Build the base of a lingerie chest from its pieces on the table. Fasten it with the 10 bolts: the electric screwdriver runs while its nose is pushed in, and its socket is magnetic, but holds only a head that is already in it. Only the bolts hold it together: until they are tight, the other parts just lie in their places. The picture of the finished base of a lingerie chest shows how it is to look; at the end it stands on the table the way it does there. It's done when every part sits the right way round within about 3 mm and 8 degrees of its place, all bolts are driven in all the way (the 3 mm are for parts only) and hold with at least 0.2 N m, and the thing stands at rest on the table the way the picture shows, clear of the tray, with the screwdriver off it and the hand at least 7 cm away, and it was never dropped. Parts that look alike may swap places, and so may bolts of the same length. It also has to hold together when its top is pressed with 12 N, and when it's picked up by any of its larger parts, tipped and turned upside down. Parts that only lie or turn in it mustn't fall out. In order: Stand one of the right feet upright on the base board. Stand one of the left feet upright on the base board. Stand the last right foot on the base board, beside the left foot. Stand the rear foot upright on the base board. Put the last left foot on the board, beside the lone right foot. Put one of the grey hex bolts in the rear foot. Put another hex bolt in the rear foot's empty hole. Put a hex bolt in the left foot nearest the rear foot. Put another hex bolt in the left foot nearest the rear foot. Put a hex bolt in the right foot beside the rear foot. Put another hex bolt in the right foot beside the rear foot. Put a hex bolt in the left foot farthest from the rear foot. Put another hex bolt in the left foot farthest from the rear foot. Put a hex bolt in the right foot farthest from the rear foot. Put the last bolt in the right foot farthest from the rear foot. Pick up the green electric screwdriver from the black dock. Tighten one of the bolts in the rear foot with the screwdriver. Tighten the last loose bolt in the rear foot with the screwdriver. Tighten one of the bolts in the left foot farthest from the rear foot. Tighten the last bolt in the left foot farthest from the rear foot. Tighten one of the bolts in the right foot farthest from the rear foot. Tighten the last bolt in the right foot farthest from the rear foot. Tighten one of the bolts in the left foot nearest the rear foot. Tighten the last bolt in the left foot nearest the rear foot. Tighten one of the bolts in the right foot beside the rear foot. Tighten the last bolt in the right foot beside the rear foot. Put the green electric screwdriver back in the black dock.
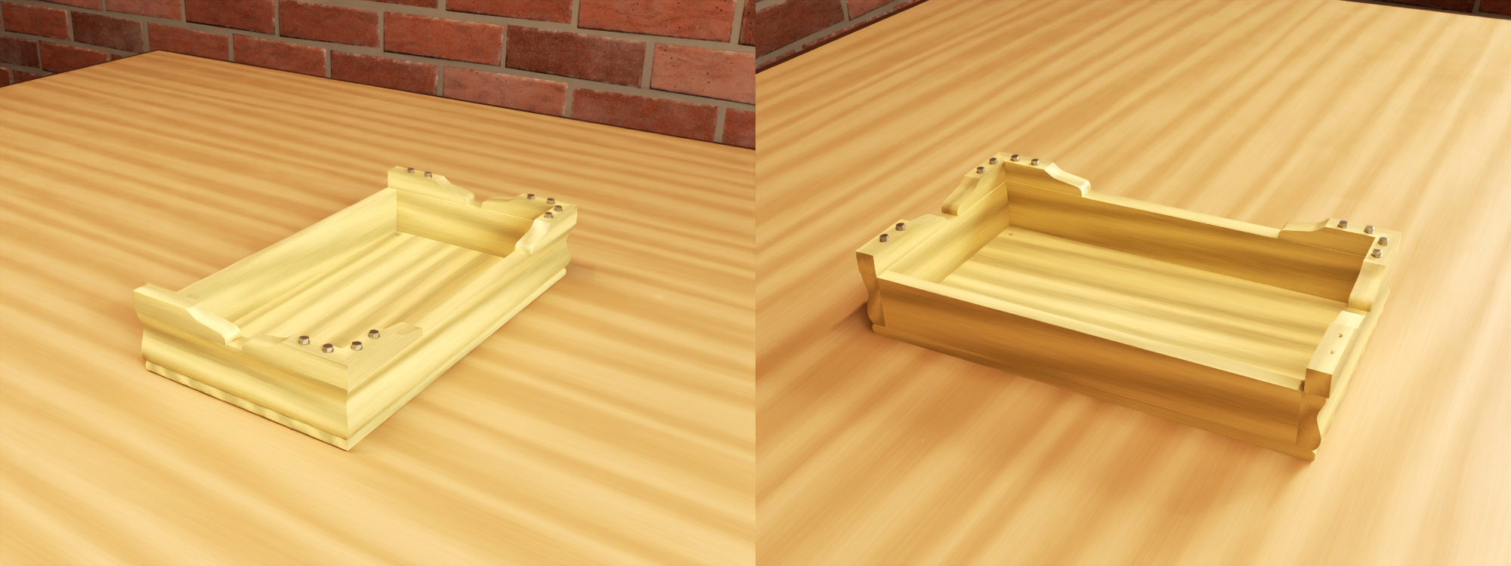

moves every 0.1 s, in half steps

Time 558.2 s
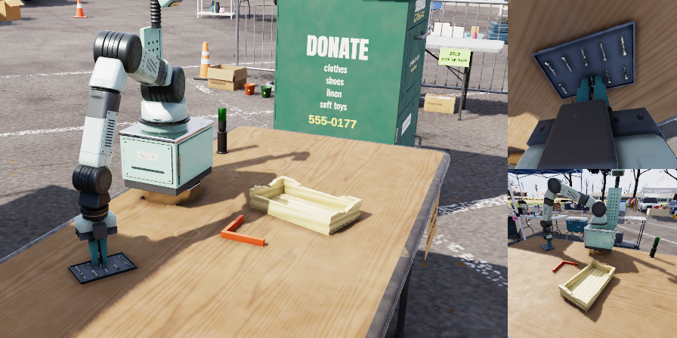C519 R401690601500600500413500451011e414559635

R500500500
hold
hold
hold
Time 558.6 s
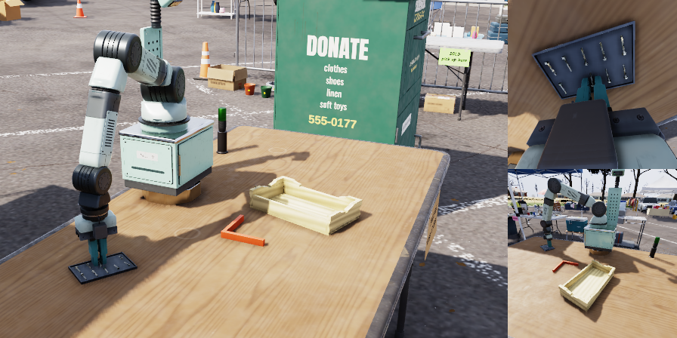C519 R401690601500600500413500451011e414559635

hold
hold
hold
hold
